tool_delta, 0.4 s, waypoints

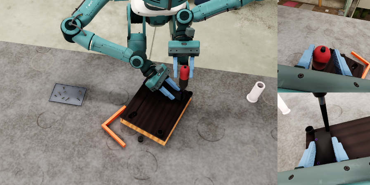R 154 1005 644, 73 52 -45, -52 0 -85, 39. L 164 819 602, -3 44 -90, -99 11 9, 44. Base. Camera 1830, 0 84 54, 100 0 0

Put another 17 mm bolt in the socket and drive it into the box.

R497501499499499501482 L500501500500500500499 B500500500
